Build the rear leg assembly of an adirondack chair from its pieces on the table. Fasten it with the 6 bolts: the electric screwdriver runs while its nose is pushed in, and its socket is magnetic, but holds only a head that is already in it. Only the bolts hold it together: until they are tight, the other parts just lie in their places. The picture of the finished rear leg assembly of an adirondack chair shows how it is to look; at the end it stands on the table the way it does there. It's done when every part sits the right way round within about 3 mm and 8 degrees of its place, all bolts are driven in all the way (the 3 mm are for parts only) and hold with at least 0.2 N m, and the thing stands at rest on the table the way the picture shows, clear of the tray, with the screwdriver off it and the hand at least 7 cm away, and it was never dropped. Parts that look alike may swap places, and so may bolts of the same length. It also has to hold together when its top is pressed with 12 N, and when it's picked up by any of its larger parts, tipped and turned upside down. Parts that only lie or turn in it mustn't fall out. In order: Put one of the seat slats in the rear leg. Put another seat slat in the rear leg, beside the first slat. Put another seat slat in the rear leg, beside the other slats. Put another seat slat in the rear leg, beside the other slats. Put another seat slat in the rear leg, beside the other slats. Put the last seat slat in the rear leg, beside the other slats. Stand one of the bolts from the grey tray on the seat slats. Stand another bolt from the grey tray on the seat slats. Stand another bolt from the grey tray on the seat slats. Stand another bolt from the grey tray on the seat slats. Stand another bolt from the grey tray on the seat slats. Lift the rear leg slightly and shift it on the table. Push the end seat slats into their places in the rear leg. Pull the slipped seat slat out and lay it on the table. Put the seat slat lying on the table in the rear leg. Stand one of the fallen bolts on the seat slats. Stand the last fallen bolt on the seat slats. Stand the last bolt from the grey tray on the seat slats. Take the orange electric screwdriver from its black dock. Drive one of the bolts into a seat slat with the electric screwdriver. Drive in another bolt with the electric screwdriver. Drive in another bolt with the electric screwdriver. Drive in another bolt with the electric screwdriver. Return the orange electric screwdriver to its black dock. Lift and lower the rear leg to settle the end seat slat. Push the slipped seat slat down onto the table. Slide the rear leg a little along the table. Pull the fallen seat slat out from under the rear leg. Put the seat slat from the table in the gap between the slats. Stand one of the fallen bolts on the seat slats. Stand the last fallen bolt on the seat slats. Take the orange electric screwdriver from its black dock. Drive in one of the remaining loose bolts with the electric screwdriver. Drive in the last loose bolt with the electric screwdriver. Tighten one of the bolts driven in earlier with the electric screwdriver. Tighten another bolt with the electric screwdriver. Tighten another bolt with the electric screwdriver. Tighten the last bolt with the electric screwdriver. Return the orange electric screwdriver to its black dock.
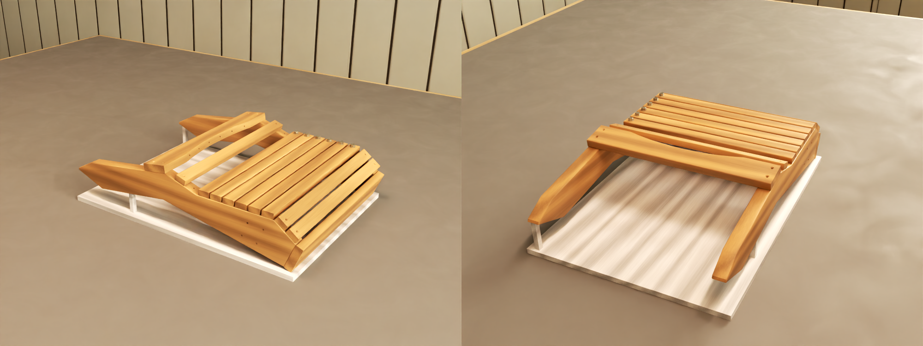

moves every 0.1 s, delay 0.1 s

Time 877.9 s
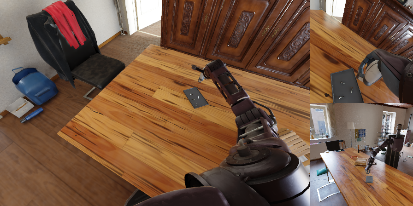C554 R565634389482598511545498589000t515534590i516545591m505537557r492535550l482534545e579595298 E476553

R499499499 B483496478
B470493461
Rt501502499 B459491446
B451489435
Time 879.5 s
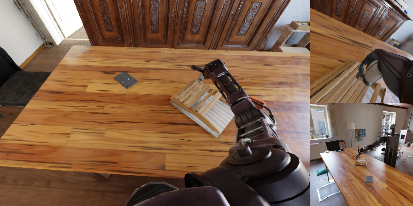C554 R564634389482598511545498589000t515534590i516545591m505537557r492535550l482534545e580595298 E476553

hold
R499499499
hold
hold
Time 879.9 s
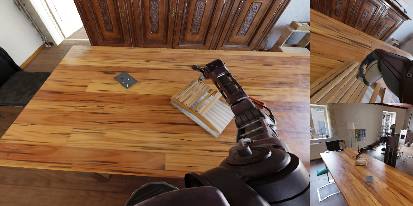C554 R564634389482598511546498589000t515534590i516545591m505537557r492535550l482534545e579595299 E476553

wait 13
Rt500501500
hold
hold
Rt500502499
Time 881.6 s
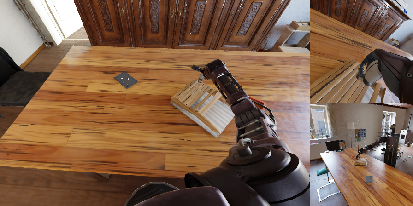C554 R565634389482598511546498589000t515534590i516545591m505537557r492535550l482534545e579595298 E476553

hold
hold
hold
hold
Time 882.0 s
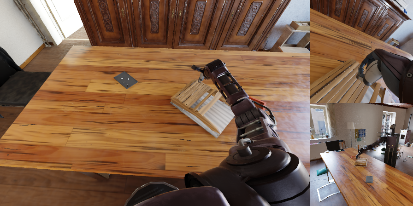C554 R565634389482598511546498589000t515534590i516545591m505537557r492535550l482534545e579595298 E476553

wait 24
R499499498500499500500
R497500496500496499500
R495500494499493498500
R493500491499488496500
R491500488498485495500
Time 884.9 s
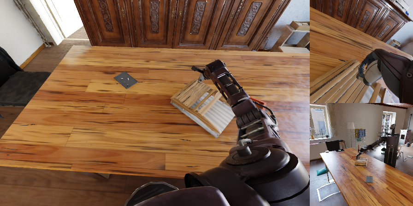C554 R564635388483598510542498591000t515534590i516545591m505537557r492535550l482534545e580595298 E476553

R489500486498482494500
R488500485498481494500
R489500485499480494500
R489501484499480494500
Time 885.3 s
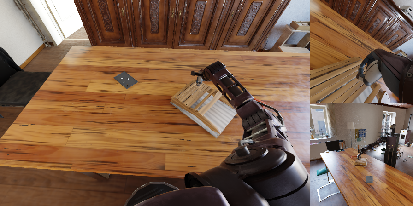C554 R560635383489599505520498598000t515534590i516545591m505537557r492535550l482534545e584593296 E476553

R489502485500480494500
R489502485500481494500
R489501485500481494500
R489501485500481494500
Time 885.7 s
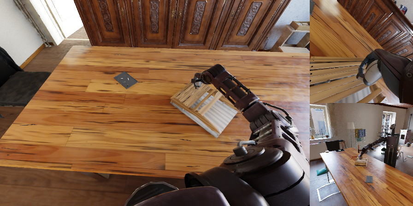C554 R557636377496600502493497600000t515534590i516545591m505537557r492535550l482534545e588591293 E476553

R489501485501480494500
R489501484502481494500
R489501483502481494500
R489501483502481495500
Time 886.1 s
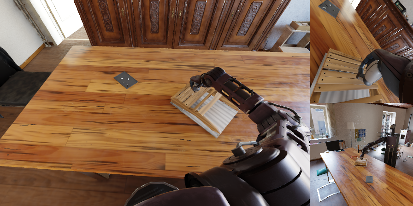C554 R554636372504600504468498595000t515534590i516545591m505537557r492535550l482534545e592588291 E476553

R489501484503480495500
R489502484503481495500
R489503485503482495500
R490504486503483495500
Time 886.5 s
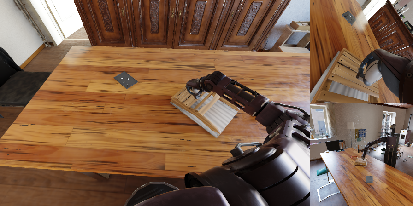C554 R550637366510599510444498583000t515534590i516545591m505537557r492535550l482534545e595585289 E476553

R493507489502487496500
R495512492501491498500
R497514496
R498513498500498500500
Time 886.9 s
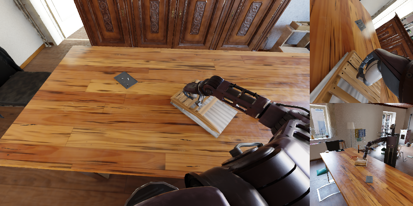C554 R547640362513598515430499571000t515534590i516545591m505537557r492535550l482534545e596583288 E476553

R499508499
R499504500
hold
hold
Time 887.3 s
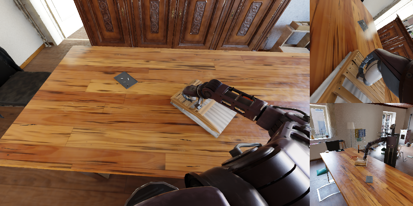C554 R547643361513598515428499570000t515534590i516545591m505537557r492535550l482534545e595585288 E476553

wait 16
Rt499502499
hold
hold
Rt500502499
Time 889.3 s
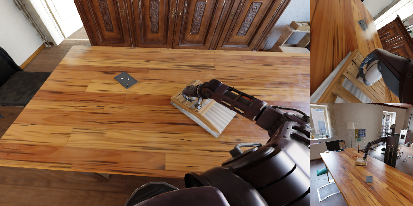C554 R547644361513598515429499570000t514534590i516545591m505537557r492535550l482534545e595585288 E476553

hold
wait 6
Rt501502499
hold
hold
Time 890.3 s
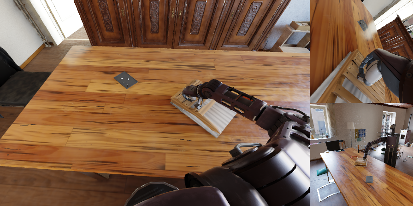C554 R547644361513598515429499570000t514534590i516545591m505537557r492535550l482534545e595585288 E476553

hold
hold
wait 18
R498500499
R497500500
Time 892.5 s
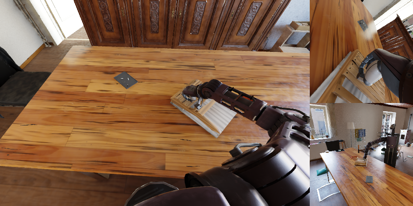C554 R547644361513598515429499570000t514534590i516545591m505537557r492535550l482534545e595585288 E476553

R495501500500501500500
R494502501
R493502501500501499500
R494502501500501499500
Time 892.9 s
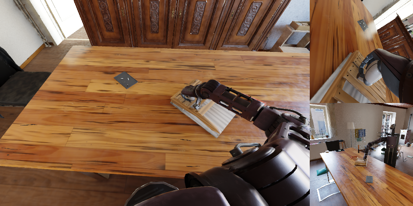C554 R545644362513598515429499571000t514534590i516545591m505537557r492535550l482534545e594587288 E476553

R495501501
R497501501500501500500
hold
hold
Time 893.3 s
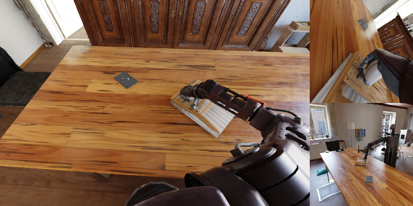C554 R544645362514598514430499572000t514534590i516545591m505537557r492535550l482534545e593589289 E476553

R499499499
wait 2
Rt500501499
Rt500501500i500499500
Rt500498500i500502500
Rt500496500i499504500
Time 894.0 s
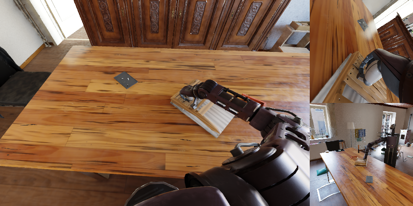C554 R544645362514598514430499572000t514534590i516545591m505537557r492535550l482534545e593589289 E476553

Rt500493500i499507500m500500501r500500501l500500501
Rm500499503r500500502l500499502
Rl500499503
Rm500499503
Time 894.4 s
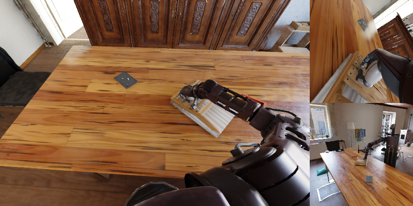C554 R544645362514598514430499572003t514529590i515551592m505536558r492535551l482534546e593589289 E476553

Rm500500502r500500502l501499502
R499497499m500500502l500500501
R499495500499500501500t501499501l500500501
R501492502497500504500m500501501r500499501l500500501
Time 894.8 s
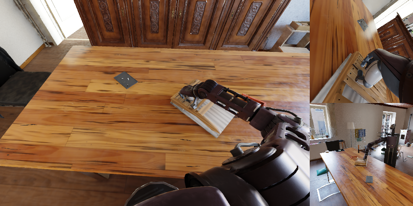C554 R544644362514598514430499572005t514527590i515552592m505536561r492535554l482533549e593589289 E476553

R504491505494500507500m500501501
R507490508490500510500r500499502
R508491508489500511500
R506493507491500509500
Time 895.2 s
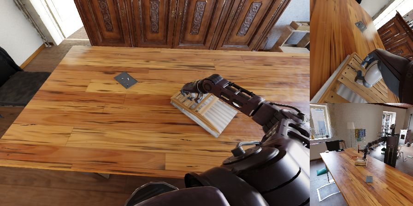C554 R546641364504600505430499572006t515526591i515552592m505536562r492534555l482532550e593586291 E476553

R504496504495500506500
R501498501
hold
R499499499
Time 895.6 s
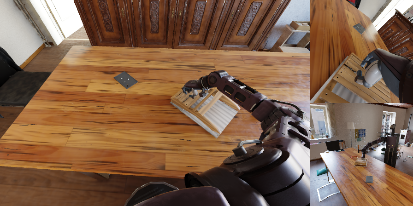C554 R547640366496600498430499572006t515526591i515552592m505536562r492534556l482533550e592585293 E476553

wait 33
R499497499
R500485500
R500474500
R500477500
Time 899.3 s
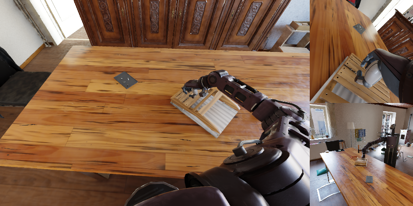C554 R547638365497600498430499572006t515526591i515552592m505536562r492534556l482533550e593584293 E476553

R499490499499500500500
hold
hold
hold
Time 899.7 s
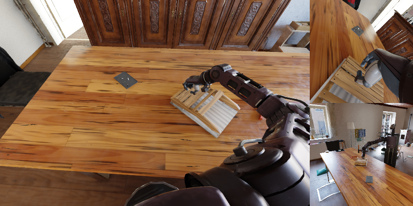C554 R547632366496600498430499572006t515526591i515552592m505536562r492534556l482533550e594581293 E476553

B502500500
B510503502
B523507505
B537511508
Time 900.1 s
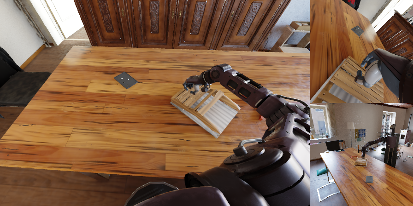C554 R547632366496600498430499572006t515526591i515552592m505536562r492534556l482533550e593582294 E476553

B548514511
B556516512
B560517513
B560517513
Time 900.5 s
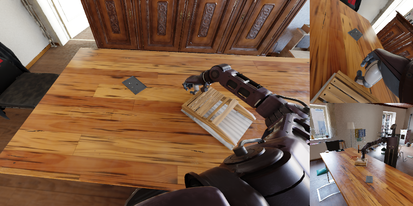C554 R547633366496600498430499572006t515526591i515552592m505536562r492534556l482533550e594582293 E476553

B554516512
B545513510
B533509507
B520505504
